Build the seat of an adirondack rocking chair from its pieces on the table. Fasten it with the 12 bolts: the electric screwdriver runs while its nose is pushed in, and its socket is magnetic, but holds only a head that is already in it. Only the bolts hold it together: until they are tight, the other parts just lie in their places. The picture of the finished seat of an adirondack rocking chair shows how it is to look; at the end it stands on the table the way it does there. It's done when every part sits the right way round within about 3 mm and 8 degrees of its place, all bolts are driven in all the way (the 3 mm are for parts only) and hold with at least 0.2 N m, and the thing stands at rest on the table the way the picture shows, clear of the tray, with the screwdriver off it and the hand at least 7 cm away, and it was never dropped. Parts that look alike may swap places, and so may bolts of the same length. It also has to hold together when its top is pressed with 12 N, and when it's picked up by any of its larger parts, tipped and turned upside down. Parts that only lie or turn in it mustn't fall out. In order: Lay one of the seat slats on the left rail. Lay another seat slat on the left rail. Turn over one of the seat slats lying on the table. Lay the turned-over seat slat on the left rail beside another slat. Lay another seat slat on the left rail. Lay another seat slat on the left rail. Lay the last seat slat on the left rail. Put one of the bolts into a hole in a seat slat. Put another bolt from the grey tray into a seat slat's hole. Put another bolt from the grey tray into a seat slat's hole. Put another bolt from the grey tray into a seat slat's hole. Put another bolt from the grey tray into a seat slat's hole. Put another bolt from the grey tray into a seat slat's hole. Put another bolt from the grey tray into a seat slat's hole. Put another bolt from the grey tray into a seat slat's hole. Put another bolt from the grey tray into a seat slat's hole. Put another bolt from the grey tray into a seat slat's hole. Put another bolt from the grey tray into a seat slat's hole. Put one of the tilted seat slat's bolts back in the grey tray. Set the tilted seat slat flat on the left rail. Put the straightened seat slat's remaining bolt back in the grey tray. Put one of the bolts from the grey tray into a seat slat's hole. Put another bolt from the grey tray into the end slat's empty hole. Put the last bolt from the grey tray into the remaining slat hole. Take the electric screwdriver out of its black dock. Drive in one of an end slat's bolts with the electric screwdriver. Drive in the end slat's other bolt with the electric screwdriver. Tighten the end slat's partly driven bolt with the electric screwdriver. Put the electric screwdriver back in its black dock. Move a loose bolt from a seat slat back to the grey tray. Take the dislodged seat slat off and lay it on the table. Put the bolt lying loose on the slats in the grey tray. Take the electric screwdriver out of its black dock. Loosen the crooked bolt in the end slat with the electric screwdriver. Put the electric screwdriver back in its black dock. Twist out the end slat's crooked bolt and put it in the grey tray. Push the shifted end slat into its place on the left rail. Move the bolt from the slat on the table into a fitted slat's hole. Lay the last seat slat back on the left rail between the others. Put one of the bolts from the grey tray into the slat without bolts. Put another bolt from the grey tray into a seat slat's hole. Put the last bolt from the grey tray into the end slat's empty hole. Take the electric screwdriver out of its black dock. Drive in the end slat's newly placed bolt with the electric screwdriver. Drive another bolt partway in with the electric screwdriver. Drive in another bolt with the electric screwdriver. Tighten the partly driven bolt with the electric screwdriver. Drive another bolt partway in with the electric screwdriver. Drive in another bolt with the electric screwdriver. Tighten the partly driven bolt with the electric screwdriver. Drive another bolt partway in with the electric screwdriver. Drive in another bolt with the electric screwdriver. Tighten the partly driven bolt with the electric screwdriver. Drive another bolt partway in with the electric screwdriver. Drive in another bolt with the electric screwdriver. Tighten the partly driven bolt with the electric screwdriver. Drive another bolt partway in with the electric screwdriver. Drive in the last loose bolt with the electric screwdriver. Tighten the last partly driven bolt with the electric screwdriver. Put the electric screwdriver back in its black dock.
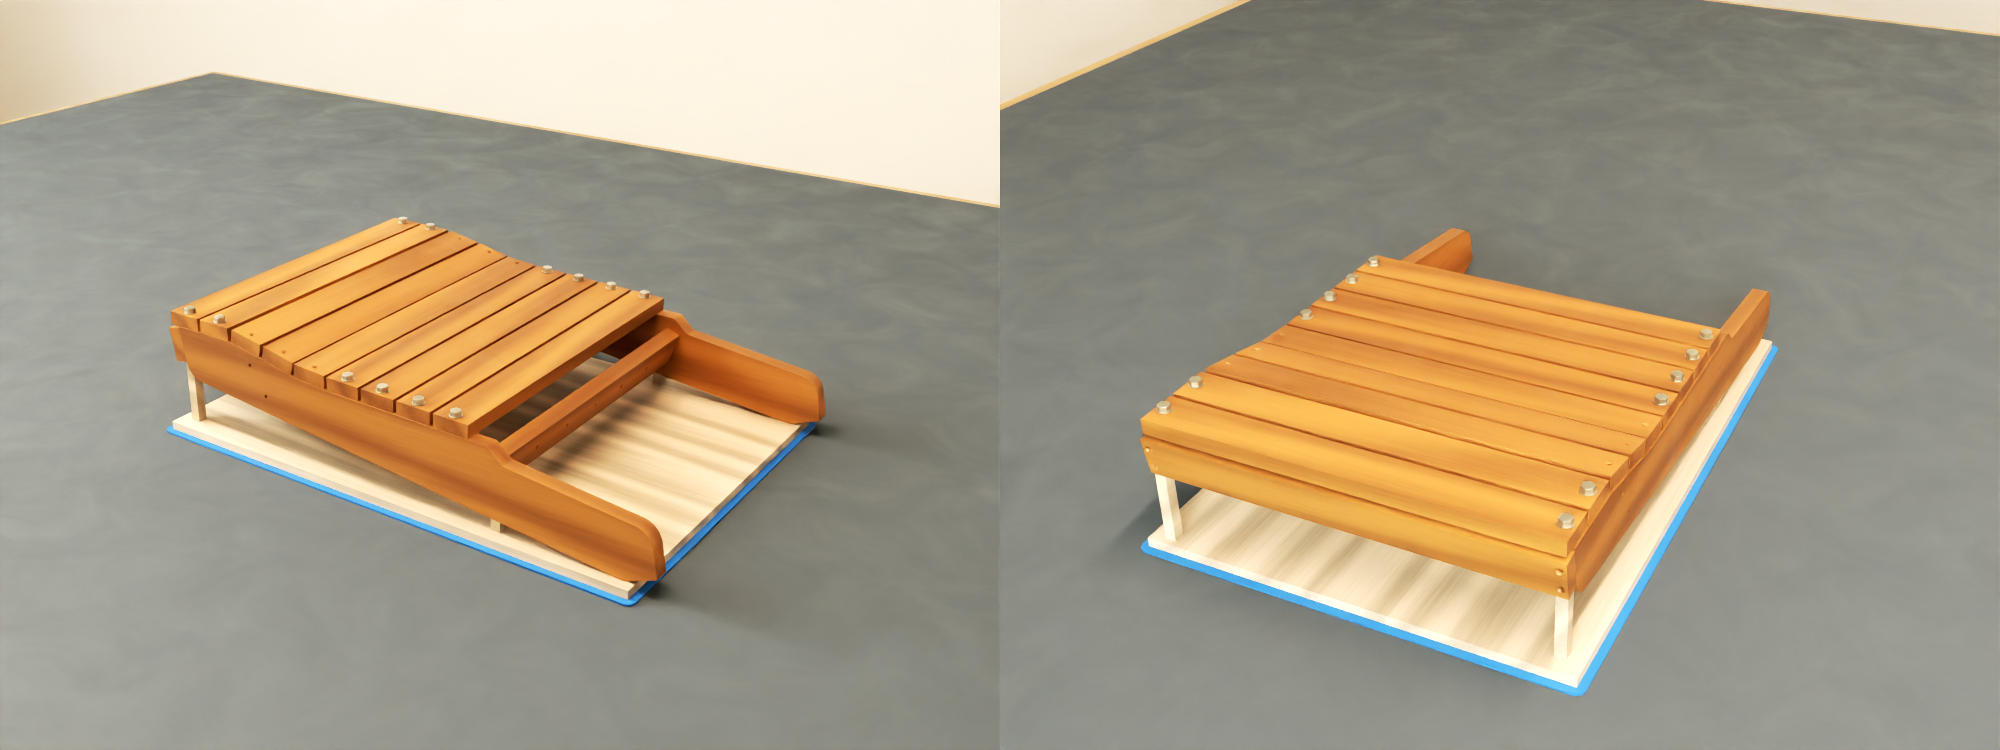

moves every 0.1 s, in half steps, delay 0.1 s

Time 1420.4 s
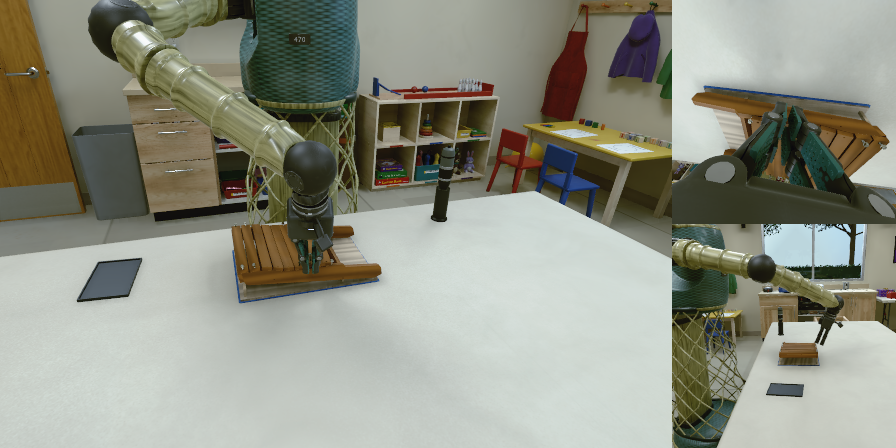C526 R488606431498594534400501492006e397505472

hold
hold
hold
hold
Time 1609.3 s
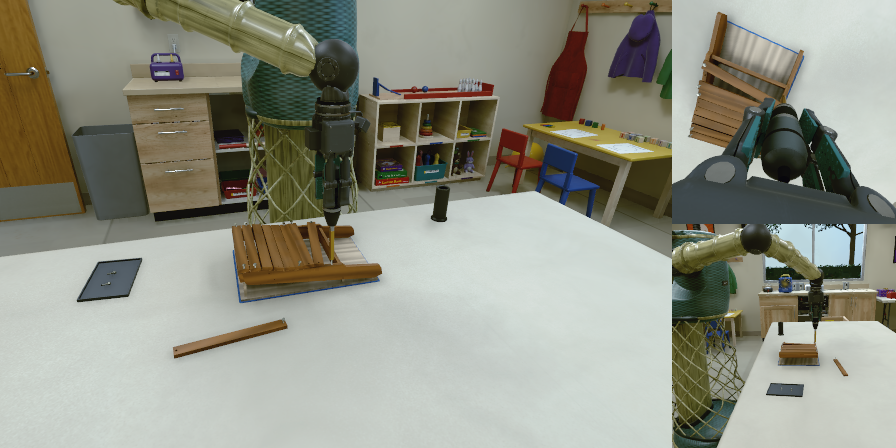C526 R499574440500600500537500407035e390477473

R500502500500420500500
R502502500500404500500e498518498
R502502500500398500500
R500502500500398500500
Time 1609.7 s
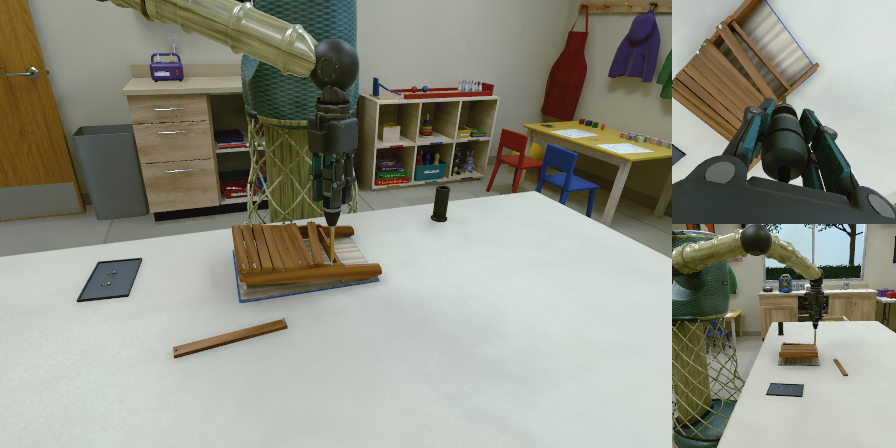C526 R499574440500600500580500441035e389479473

R500502500500396500500
R500502500500396500500
R502502500500398500500e500516498
R502502500500398500500
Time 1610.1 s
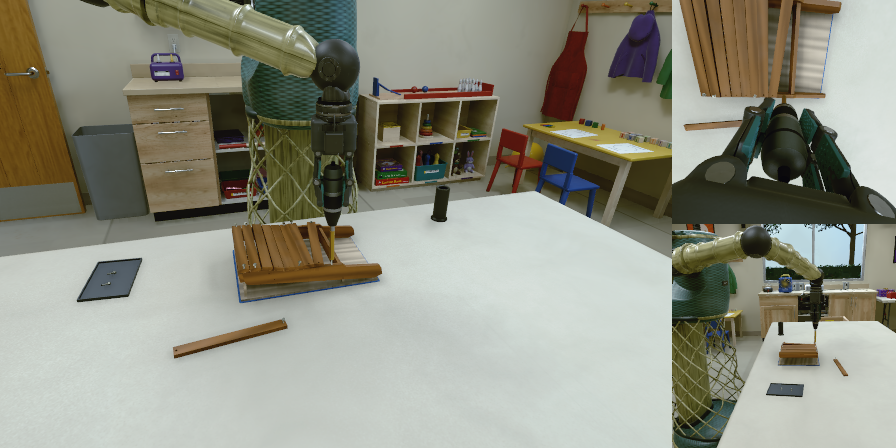C526 R499574440500600500599500513035e389480473

R500502502500398500500
R500502502500398500500
R500502502500398500500
R500502502500398500500e498514498
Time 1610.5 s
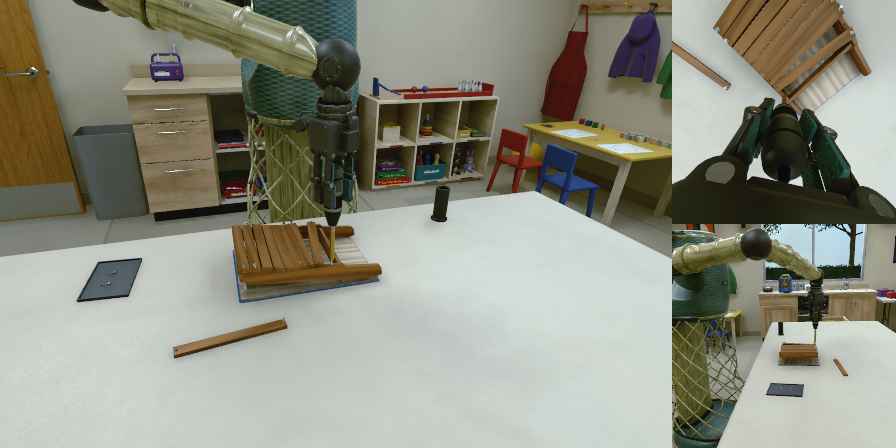C526 R499574440500600500569500572035e388482472

R500502502500398500500
R500502500500398500500
R500502500500398502500
R500500502500398502500e498510500
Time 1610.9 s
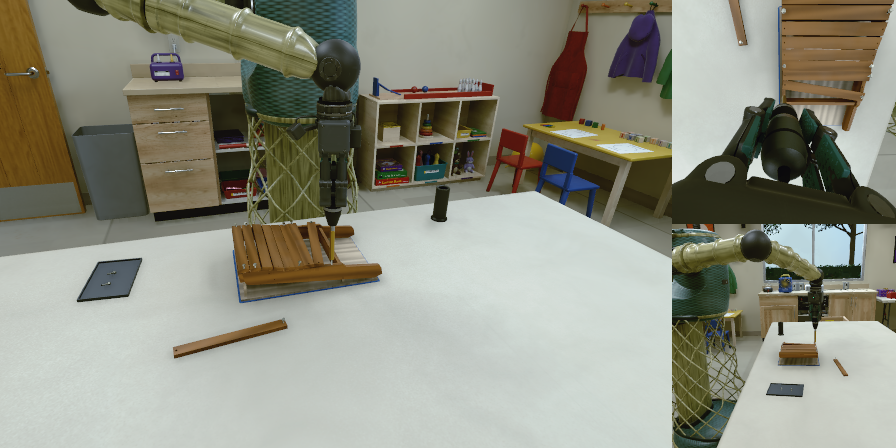C526 R499574441500600500490500600035e388484472

R500502502500398500500
R498502502500398500500
R498500500500398500500
R500502500500398500500
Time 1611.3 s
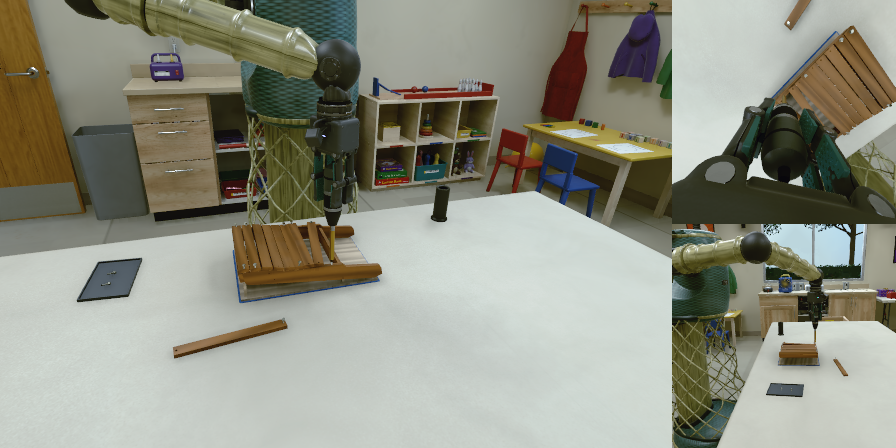C526 R499574441500600500424500565035e387485472

R500502500500398502500e500510500
R500502500500398500500
R498502500500398500500
R498500500500398500500
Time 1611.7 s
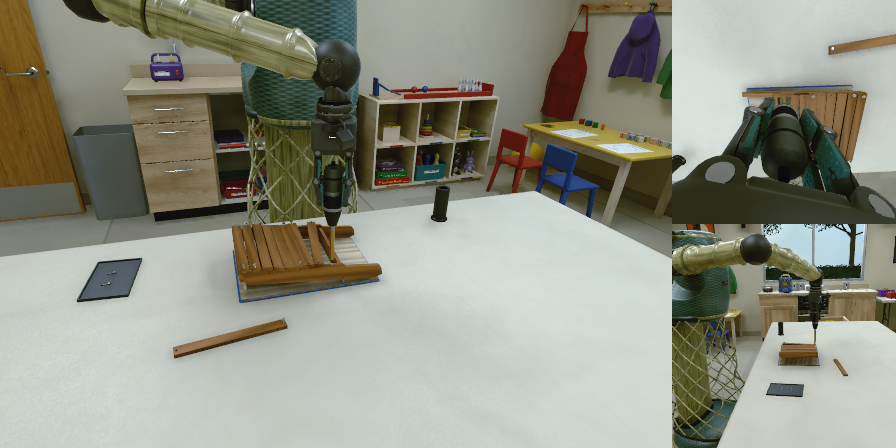C526 R499574441500600500400500494035e387487472

R500502500500402500500
R500502500500420500500
R500502500500442500500
R500500500500468500500
